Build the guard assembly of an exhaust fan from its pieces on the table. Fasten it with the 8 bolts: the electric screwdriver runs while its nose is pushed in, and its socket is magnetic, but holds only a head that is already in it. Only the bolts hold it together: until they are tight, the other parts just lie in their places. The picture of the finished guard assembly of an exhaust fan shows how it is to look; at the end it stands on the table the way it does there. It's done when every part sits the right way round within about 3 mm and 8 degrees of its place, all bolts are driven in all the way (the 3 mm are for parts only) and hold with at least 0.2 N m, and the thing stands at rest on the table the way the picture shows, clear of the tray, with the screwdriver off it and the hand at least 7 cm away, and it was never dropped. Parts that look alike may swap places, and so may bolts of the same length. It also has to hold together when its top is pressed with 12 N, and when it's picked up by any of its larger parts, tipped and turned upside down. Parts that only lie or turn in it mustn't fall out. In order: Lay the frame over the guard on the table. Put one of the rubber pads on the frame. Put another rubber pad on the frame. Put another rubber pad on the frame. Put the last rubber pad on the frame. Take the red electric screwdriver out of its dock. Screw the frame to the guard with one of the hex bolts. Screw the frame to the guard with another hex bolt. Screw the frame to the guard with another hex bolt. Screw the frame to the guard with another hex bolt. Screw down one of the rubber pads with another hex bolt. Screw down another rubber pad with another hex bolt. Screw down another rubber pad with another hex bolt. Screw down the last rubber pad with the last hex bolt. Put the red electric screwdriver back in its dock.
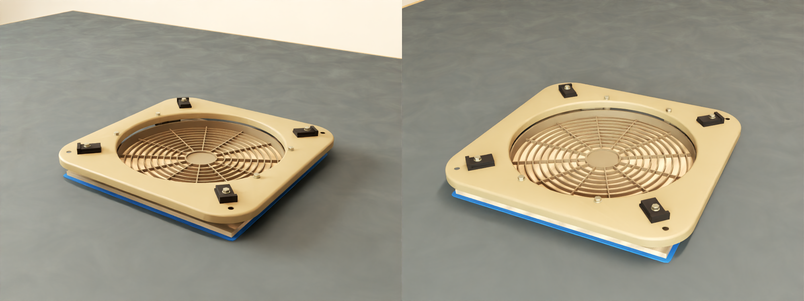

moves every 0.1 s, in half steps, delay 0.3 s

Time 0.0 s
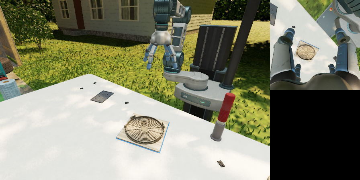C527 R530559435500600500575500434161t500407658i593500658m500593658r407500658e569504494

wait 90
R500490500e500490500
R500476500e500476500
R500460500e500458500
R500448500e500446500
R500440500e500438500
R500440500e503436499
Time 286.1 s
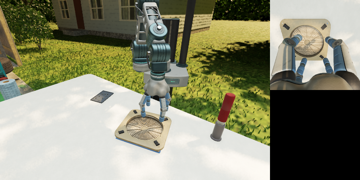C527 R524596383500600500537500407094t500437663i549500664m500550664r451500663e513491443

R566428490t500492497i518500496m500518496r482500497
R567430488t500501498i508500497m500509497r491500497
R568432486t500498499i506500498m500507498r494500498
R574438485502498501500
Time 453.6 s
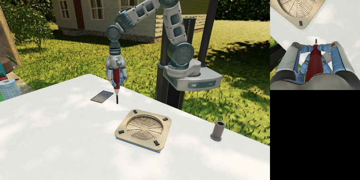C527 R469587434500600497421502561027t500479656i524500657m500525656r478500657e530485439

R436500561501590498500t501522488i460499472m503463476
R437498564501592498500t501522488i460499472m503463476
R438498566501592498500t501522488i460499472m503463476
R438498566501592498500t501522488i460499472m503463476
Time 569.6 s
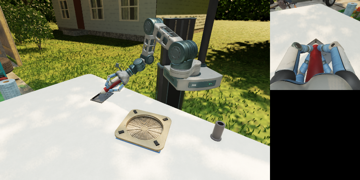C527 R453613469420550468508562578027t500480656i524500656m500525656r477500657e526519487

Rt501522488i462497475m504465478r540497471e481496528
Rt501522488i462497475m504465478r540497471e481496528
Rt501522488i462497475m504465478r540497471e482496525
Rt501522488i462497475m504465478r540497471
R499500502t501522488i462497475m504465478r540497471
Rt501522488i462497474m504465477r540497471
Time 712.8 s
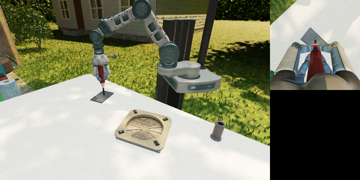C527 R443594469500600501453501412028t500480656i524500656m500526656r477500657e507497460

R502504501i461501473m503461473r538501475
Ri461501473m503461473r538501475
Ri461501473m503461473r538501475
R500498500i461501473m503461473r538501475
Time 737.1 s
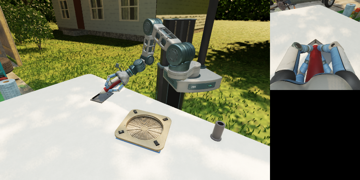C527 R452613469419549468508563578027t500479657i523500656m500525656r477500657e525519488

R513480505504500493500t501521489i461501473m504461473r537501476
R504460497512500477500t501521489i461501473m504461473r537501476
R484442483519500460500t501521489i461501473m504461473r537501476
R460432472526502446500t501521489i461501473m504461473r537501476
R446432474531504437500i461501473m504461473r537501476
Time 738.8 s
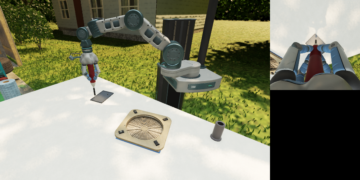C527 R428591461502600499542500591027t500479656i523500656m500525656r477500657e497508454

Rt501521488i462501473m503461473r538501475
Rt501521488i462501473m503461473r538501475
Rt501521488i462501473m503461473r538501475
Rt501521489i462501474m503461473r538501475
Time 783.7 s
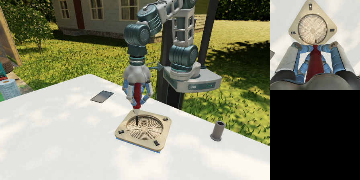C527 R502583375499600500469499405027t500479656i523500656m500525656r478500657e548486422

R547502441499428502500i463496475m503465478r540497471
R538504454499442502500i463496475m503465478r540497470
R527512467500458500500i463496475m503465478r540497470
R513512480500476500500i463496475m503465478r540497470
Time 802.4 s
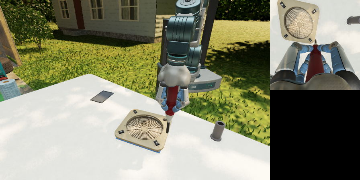C527 R535576361499600499556500417027t500479656i523500656m500525656r478500657e565483424

R593484522501478498500i462495474m503465478r540496471
R591484521501478498500i462495474m503465478r540496471
R590484518501478498500i462495474m503465478r540496471
R590484518500478500500i462495474m503465478r540496471
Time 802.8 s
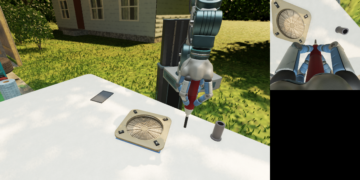C527 R554572365498600498568500427027t500479656i523500656m500525656r478500657e573483433

R590486518500476500500i462495474m503465478r540496471
R587488519500478500500i462495474m503465478r540496471
R580488515501480498500i462495474m503465478r540496471
R569494512501484498500i462495474m503465478r540496471
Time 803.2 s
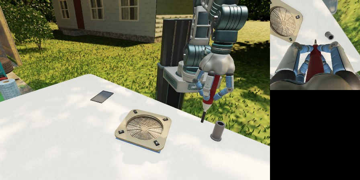C527 R571570369499600498578500437027t500479656i523500656m500525656r478500657e577483439

R547508509501490498500i462495474m503465478r540496471
R527514505500494500500i462495474m503465478r540496471
R510508503i462495474m503465478r540496471
Ri462495474m503465478r540496471
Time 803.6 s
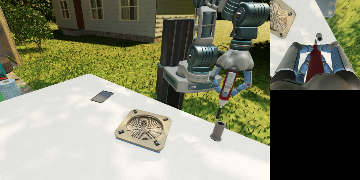C527 R588568372499600498586500449027t500479656i523500656m500525656r478500657e580484442

Ri462495474m503465478r540496471
R500498500i462495474m503465478r539496471
Ri462495474m503465478r539496471
Ri462495474m503465478r539496471
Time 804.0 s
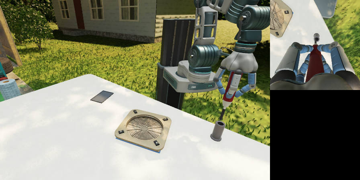C527 R591570373499600498587500451027t500479656i523500656m500525656r478500657e581484442

Ri462495474m503465478r539496471
Ri462495474m503465478r539496471
Ri462495474m503465478r539496471
Ri462495474m503465478r539496471
Ri462495474m503465478r539496471
Ri462495474m503465478r539496471
Ri462495474m503465478r539496471
Ri462495474m503465478r539496471
Ri462495474m503465478r539496471
Ri462495474m503465478r539496471
Ri462495474m503465478r539496471
R502504501i462495474m503465478r539496471
R507522499501500498500i462495474m503465478r539496471
R510540498i462495474m503465478r539496471
R507550499t501523488i462495474m503465478r539496472
R502552501i462495474m503465478r539496472
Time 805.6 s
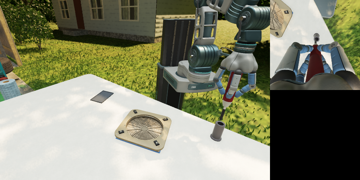C527 R591572373499600498587500451027t500479656i523500656m500525656r478500657e581484441

R500554500i462495474m503465478r539496472
R500550500t501523487i462495474m503465478r539496471
R503540499t501523487i462495474m503465478r539496471
R502526501t501523487i462495474m503465478r539496471
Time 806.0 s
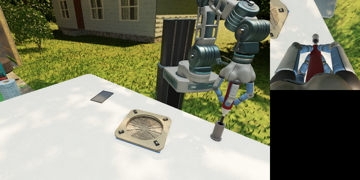C527 R593583373499600499587500451027t500479656i523500656m500525656r477500657e583483435

R502512501t501523487i462495474m503465478r539496471
Rt501523487i462495474m503465478r539496471
Rt501523487i462495474m503465478r539496471
Rt501523487i462495474m503465478r539496471
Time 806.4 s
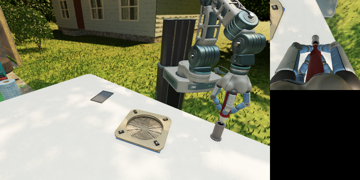C527 R593591372499600499587500451027t500479656i523500656m500525656r478500657e583483430

Rt501523487i462495474m503465478r539496471
Rt501523487i462495474m503465478r539496471
R498502499t501523487i462495474m503465478r539496471
R497506501t501523487i462495474m503465478r539496471
R497508501i462495474m503465478r539496472
R499506502i462495474m503465478r539496472
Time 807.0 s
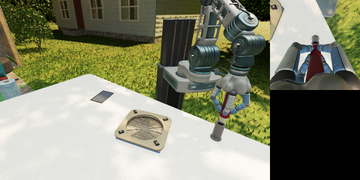C527 R593591372499600498587500451027t500479656i523500656m500525656r478500657e583483431

R500506500t501523487i462495474m503465478r539496471
R500506500t501523487i462495474m503465478r539496471
R501506503t501523487i462495474m503465478r539496472
R501506503t501523487i462495474m503465478r539496472
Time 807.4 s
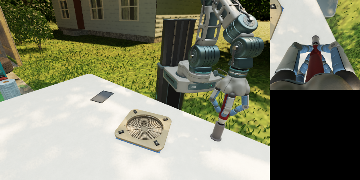C527 R593593372499600498587500451027t500479656i523500656m500525656r477500657e584483429

R500506500t501523487i462495474m503465478r539496472
R498506499t501523487i462495474m503465478r539496472
R499506502t501523487i462495474m503465478r539496472
R502506501t501523487i462495474m503465478r539496472
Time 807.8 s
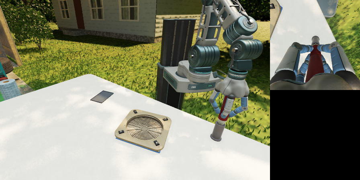C527 R593595373499600498587500451027t500479656i523500656m500525656r477500657e584483428

R502506501t501523487i462495474m503465478r539496472
R500498500t501523487i462495475m503465478r539496472
Rt501522488i463495476m503465478r539496472
R500498500t501523487i462495474m503465478r539496472
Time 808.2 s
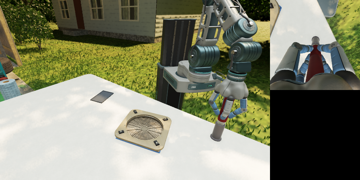C527 R593597373499600499587500451027t500479656i523500656m500525656r478500657e584483426

Rt501523487i462495474m503465478r539496472
Rt501523487i461495474m503465478r539495472
Rt501523487i462495474m503465478r539495472
Ri462495475m503465478r539495472
Ri462495475m503465478r539495472
R500500500t500515492i474497485m502476487r528497483
Rt500504498i493499497m501494497r507499497
Rt500498500i502500500m500502500r498500500
Rt500496500i504500500m500503500r497500500
Rt500492500i507500500m500506500r493500500
Rt500477500i521500500m500521500r479500499
Rt500470501i531500501m500532501r469500500
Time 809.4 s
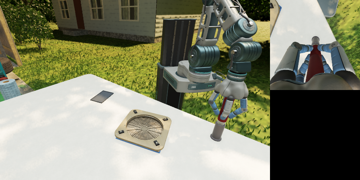C527 R593596373499600498587500451033t500477657i526500657m500528656r475500657e584483426

R501500503t500469501i530500501m500531501r468500500
Rm500518500r479500500
R500500500
Rm500502500
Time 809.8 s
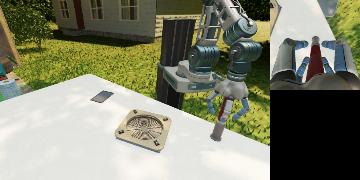C527 R593597373499600498587500451088t500448658i552500658m500554658r449500658e584483427

hold
hold
hold
hold
hold
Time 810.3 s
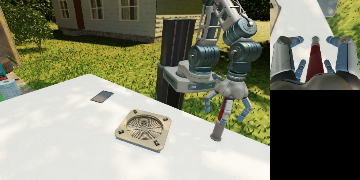C527 R593597373499600498587500451105t500438658i561500658m500562658r438500657e584483426

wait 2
Rt500498500i502500500m500501500r498500500
R500490500
R501474498
R501452498t500497500i503500500m500503500r497500500
R501434503t500499500i502500500m500502500r498500500
R500420504t500495500i505500500m500505500r495500500
R497410501t500499500i502500500m500502500r498500500
R496410498t500494500i506500500m500506500r494500500
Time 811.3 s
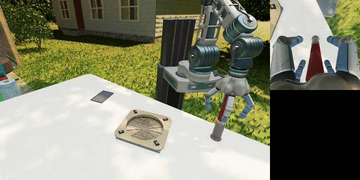C527 R593590373499600498587500451109t500436658i564500658m500564658r436500657e583483434

R496418498t500498500i502500500m500502500r498500500
R498434499t500495500i505500500m500505500r495500500
R498448499
R498468499
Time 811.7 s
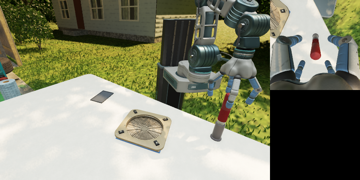C527 R592571373500600498587499451117t500432658i568500658m500568658r432500658e581484443

hold
R500498500
hold
hold
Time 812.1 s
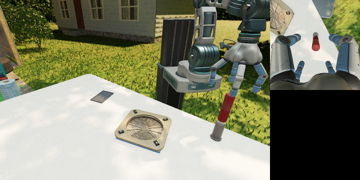C527 R592562373500600498587499451124t500428658i571500658m500571658r429500658e581485444

hold
hold
hold
hold
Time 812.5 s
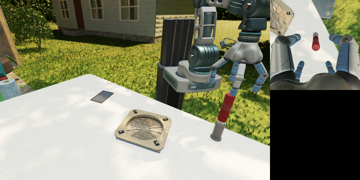C527 R592562373500600498587500451124t500428658i571500658m500571658r429500658e581485444

hold
hold
hold
hold
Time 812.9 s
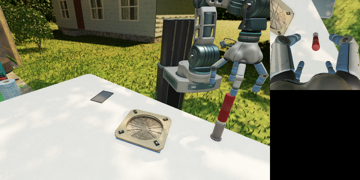C527 R592562373500600498587500451124t500428658i571500658m500571658r429500658e581485444

done
